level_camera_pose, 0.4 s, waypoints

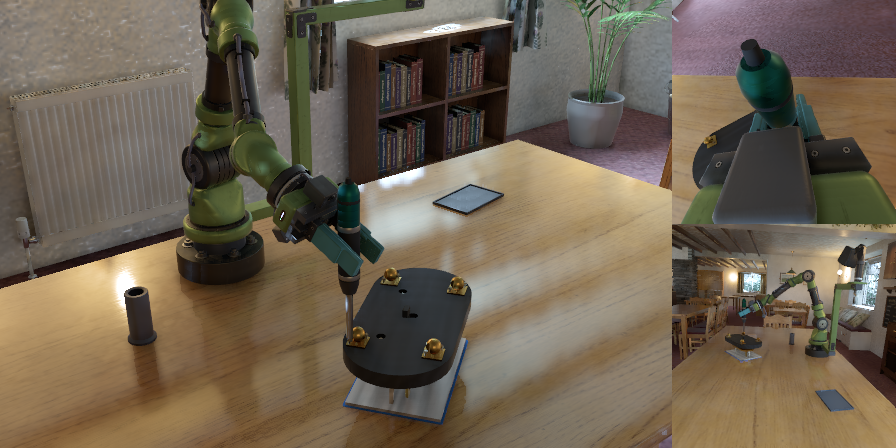R 26 471 926, 68 47 -57, -64 0 -77, 35. Camera 718, -1 42 91, 100 2 0
R506618482568547443436500423035

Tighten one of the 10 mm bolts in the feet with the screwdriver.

R506618482569546443436500423000
